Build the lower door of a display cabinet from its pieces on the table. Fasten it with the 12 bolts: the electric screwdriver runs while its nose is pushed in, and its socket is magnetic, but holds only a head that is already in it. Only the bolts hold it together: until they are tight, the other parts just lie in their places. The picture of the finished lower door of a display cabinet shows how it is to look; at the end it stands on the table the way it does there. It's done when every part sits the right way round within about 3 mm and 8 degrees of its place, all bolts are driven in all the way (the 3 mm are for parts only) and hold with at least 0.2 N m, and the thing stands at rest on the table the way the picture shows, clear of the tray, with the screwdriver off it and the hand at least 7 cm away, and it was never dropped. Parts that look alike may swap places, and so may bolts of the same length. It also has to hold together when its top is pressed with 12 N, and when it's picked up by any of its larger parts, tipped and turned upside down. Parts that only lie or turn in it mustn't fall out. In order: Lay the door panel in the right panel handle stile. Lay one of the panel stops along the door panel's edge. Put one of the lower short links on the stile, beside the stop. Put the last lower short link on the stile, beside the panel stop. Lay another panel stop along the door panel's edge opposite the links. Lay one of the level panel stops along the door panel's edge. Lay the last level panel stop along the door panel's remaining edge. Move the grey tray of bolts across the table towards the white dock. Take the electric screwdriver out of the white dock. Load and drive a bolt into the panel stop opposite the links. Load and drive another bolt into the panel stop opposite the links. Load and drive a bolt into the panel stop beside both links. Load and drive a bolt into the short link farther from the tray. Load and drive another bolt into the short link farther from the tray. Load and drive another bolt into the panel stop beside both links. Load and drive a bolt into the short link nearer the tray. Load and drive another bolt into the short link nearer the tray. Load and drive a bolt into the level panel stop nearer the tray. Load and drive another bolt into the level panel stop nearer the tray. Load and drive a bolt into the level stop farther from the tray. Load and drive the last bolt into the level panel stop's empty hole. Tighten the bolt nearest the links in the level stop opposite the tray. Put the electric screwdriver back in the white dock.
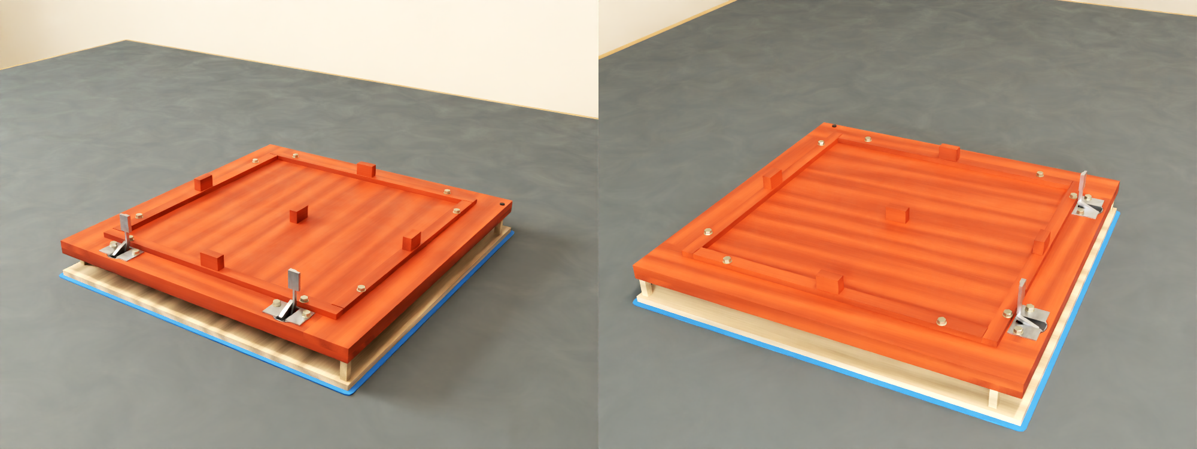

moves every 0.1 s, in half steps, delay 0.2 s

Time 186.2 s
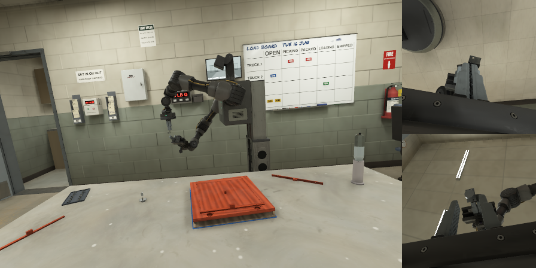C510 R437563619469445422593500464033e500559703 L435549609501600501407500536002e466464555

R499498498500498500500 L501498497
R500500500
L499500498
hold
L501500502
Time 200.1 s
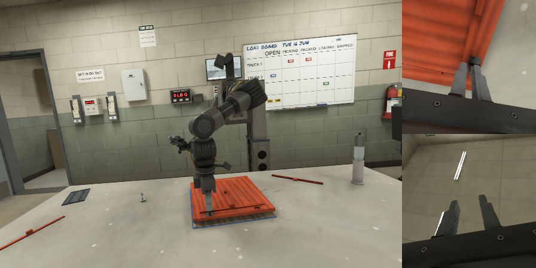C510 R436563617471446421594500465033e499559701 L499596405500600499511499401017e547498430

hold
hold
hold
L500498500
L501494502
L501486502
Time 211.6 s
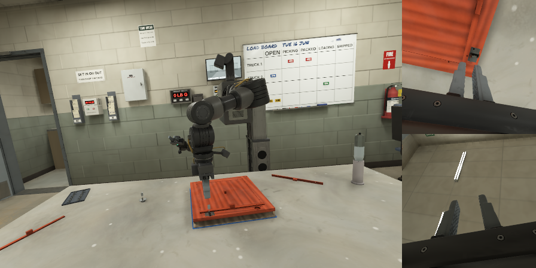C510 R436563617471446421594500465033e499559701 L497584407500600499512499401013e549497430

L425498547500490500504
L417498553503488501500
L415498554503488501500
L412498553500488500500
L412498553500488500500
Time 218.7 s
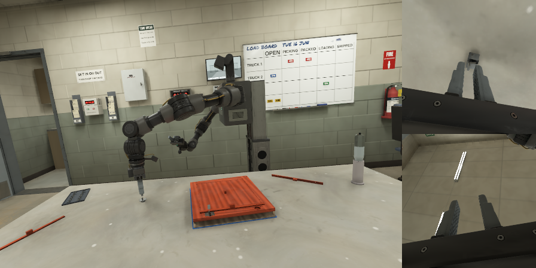C510 R436563617471446421594500465033e499560702 L422599456500600499539500408016e478505464

L499508503
hold
hold
L502500499500500500484
hold
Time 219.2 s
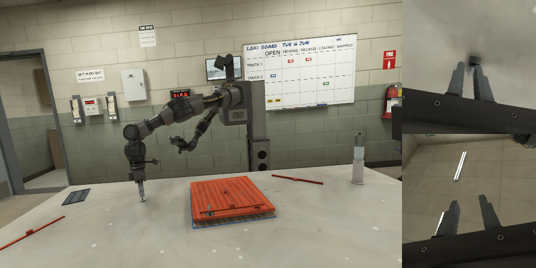C510 R436563617471446421594500465033e499560702 L422602456500600499539500408016e477507465

L500500500
hold
hold
hold
hold
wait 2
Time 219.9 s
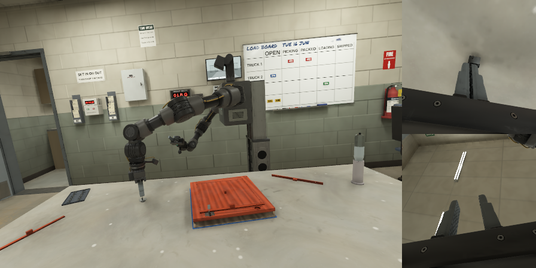C510 R436563617471446421594500465033e499560702 L422602456500600499539500408002e477507465

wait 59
L500498500
L500494500
L502488499
L503478501
L501464502
L500448500
L500434500
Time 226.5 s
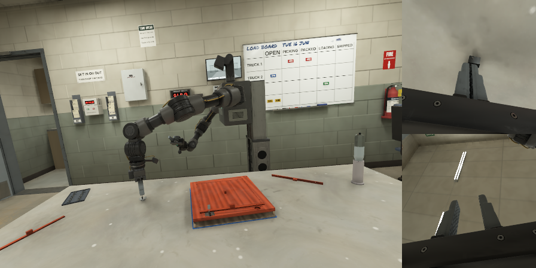C510 R436563617471446421594500465033e499560702 L422600456500600499539499408002e478506464

L502422499
L502420499e510444489
Re500500500 L503426501
L502440504
L499456503
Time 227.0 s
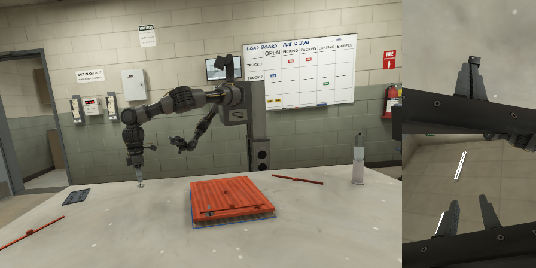C510 R437563617471446421594500465033e499560703 L422581456499600499539500408002e481492460

L502478499
hold
hold
hold
L500498500
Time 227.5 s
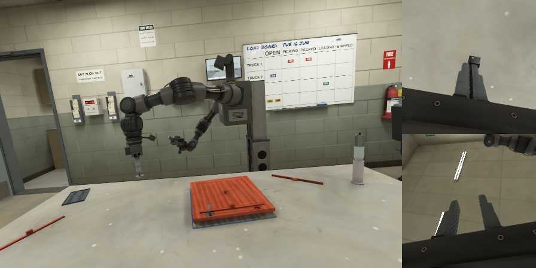C510 R436563617471446421594500465033e499560702 L422573456500600500539500408002e481488460

hold
hold
L502500499 B500500503
R498500492500498500500 L509500491 B500500511
R497500479500496500500 L522500476501496502500 B500500522
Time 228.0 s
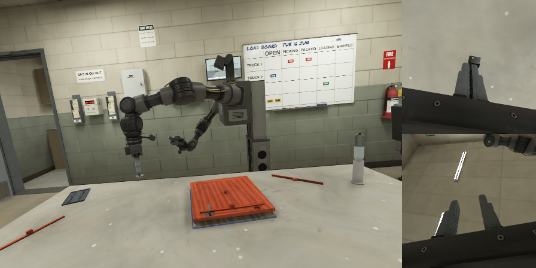C510 R436563617471446421594500465033e499560702 L422573456500600499539500408002e481488461

R495498462500492500500 L537500461503492501500e537492465 B500500533
R496498453500490500500 L548502453503490501500 B500500543
R497498453500490500500 L549500455500490500500 B500500551
R498498459500492500500 L550500461500490500500 B500500560
R500498462500492500500 L545498470500492500500 B500500566
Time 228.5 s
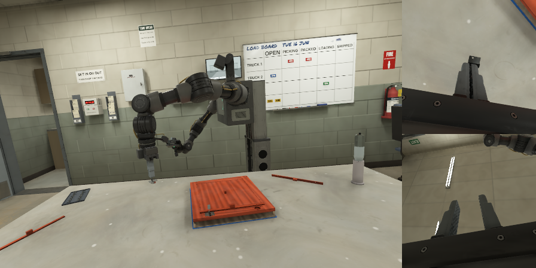C510 R434563590487445417599499485033e482561684 L452573430500600500557500418002e509487443

R503500465500492500500 L545498474500494500500 B500500572
R505500469500494500500 L541498478500494500500 B500500577
R507498477500496500500 L533500485500494500500 B500500578
R506498484 L525500492 B500500581
R503500492500498500500 L514498498 B500500579
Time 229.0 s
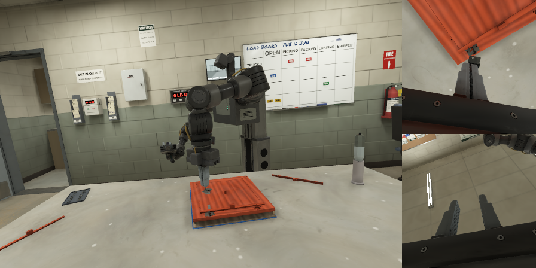C510 R440563550512445417599499515033e463562658 L504573402499600500578500438002e550487431

B500500578
R498500505 L496498502 B500500575
R495500509500502500500 L487500502 B500500570
R492500515501504502500 L475500503500504500500 B500500562
R485500520500506500500 L464498504 B500500556
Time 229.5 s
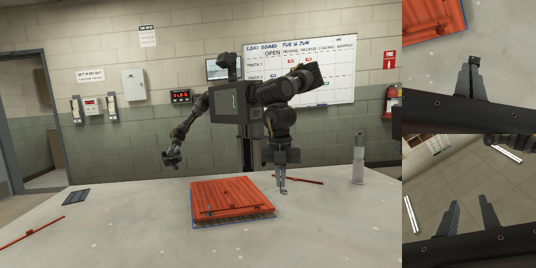C510 R457563514536445425590500544033e449562622 L563573392500600500593500464002e600488433

R481500525500506500500 L456498501499506498500 B500500548
R478502528500506500500 L451498499500508500500 B500500538
R475500532500508500500 L441498497500510500500 B500500528
R472500533500510500500 L436498495500508500500 B500500516
R468500535500510500500 L429500496499510498500 B500500506
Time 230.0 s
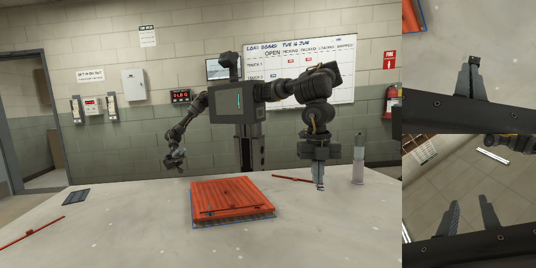C510 R468563500546446430584500555033e442561603 L588573393500600500597500476002e622488440

R468500535500510500500 L432500497499510498500
R476500529 L446498499500508500500e454494495
R488500517500504500500e493498514 L471498498
R495498509 L488500499
hold
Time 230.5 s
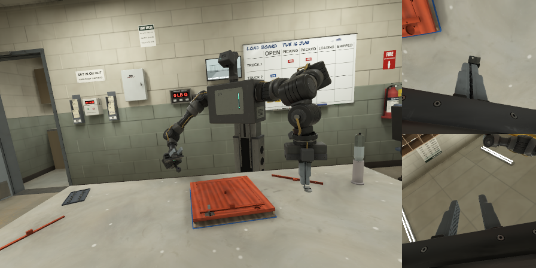C510 R462563506542446427587500550033e439559609 L576573392500600500596500471002e611487440

R500498500
hold
hold
hold
hold
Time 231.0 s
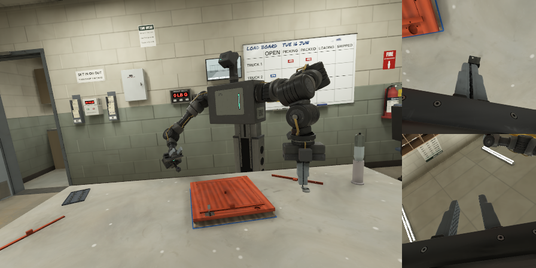C510 R462563507542446427587500549033e438560609 L576573392500600500596500471002e610488440

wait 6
L498500501
L491502504500508500500
L482504509500518500500
L464508517500534500500
L447514523500548500500
L428520534500566500500
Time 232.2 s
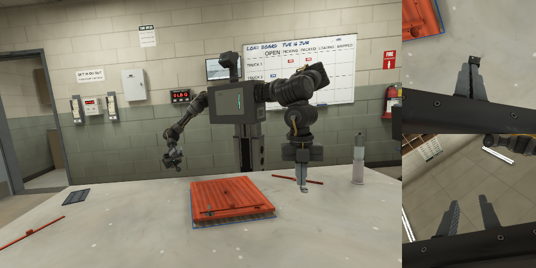C510 R462563507542446427587500550033e438560609 L573574393500600500593500463002e609488440

L417522544500578500500
L410522549500584500500
L413524546500584500500e441496506
L423530539501574502500
L435534531501562502500
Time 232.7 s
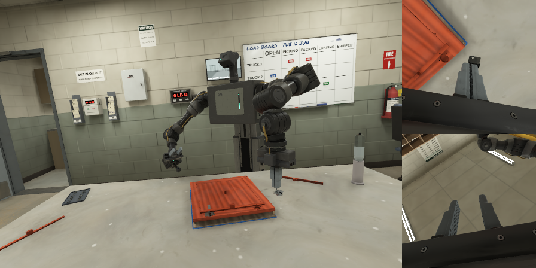C510 R462563507542446427587500549033e438560609 L553579403500600500551500414002e595489440

L453534522500544500500
L468532513500530500500
L485524505500516500500
L494518501
L500510500
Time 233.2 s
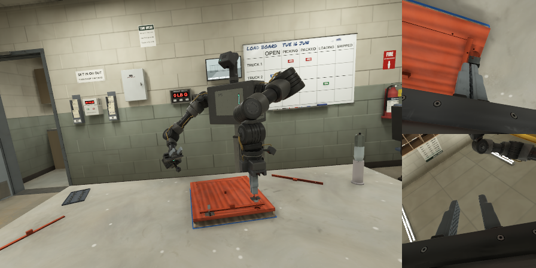C510 R462563507542446427587500549033e437560609 L540587409500600500511500401002e586491441

hold
hold
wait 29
L503502501
L506506499
L511510499498502501500
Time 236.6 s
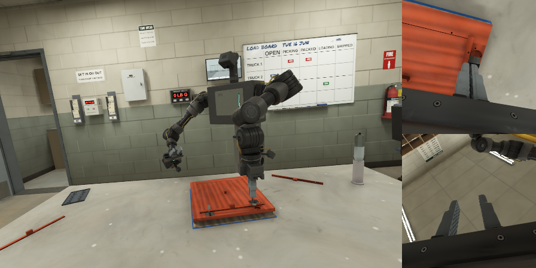C510 R462563507542446427587500550033e437560609 L539590409500600500509500400002e585493442

L514512498498504501500
L513510498
L509508500
hold
hold
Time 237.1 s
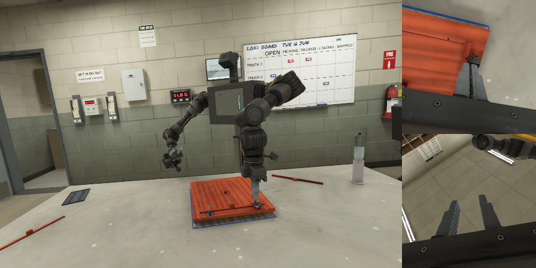C510 R462563507542446427587500550033e437560609 L542592409500600499507499400002e587494441

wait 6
L500502500
L499506498
L499508498
L500510500
L501510502
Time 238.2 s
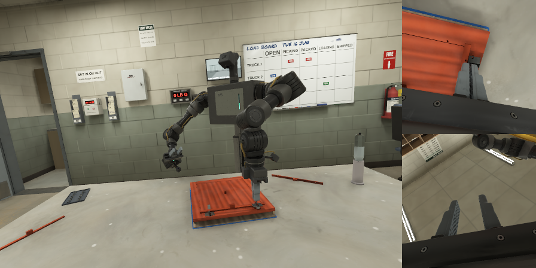C510 R462563507542446427587500550033e437560609 L542593409500600499507499400002e587495441

L501510502
L500500500500500500500
hold
hold
hold
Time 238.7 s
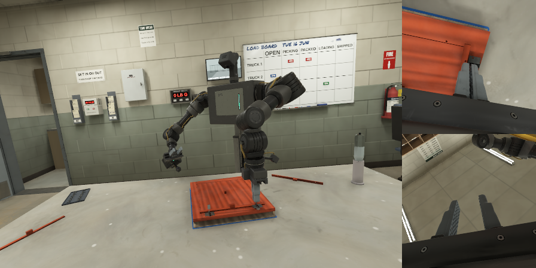C510 R462563507542446427587500549033e437560609 L542594409500600499507499400002e587495441

hold
hold
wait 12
L500502500503500501500
hold
hold
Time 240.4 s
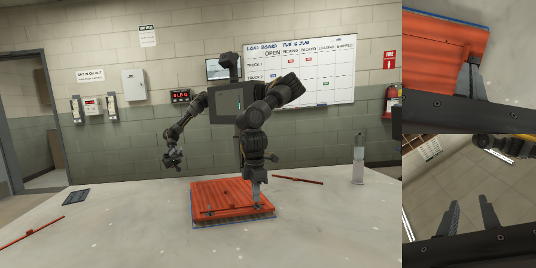C510 R462563507542446427587500550033e437560609 L542594409500600499507499400002e587496441

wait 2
L503502501
hold
L501502502
hold
L498502501
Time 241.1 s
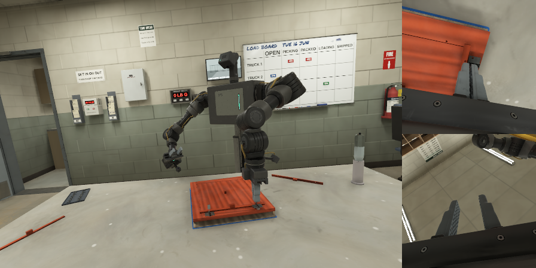C510 R462563507542446427587500550033e437560609 L542594409499600500507500400002e587496441

hold
hold
hold
L502498499
hold
hold
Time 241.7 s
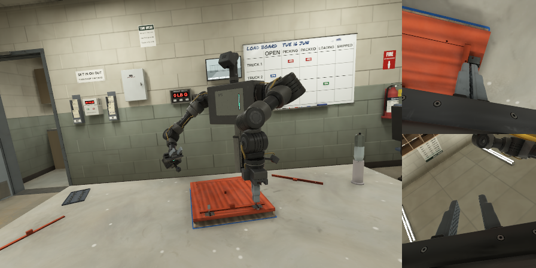C510 R462563507542446427587500550033e437560609 L542594409499600500507500400002e587496441

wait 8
L500500500
L500504500
L500508500
L500510500
L500508500
hold
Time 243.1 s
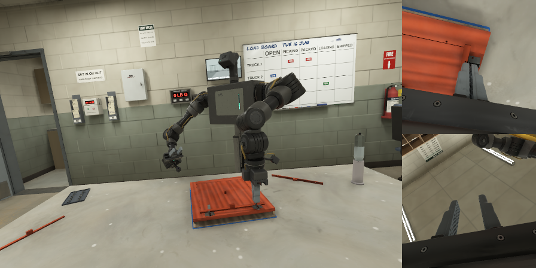C510 R462563507542446427587500550033e437560609 L542595409499600500507500400002e587497441

L500504500
hold
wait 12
L500504500500502500514
L500504500500502500511
L500504500500500500500
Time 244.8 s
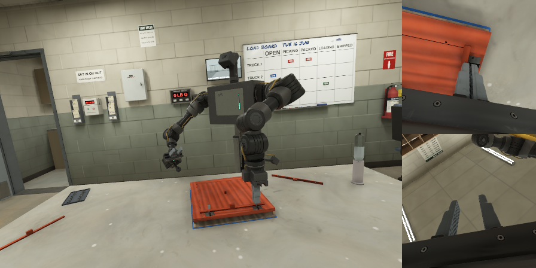C510 R462563507542446427587500550033e437560609 L542595409499600500507500400004e587497441

L500500500
hold
hold
L500498500
L500494500
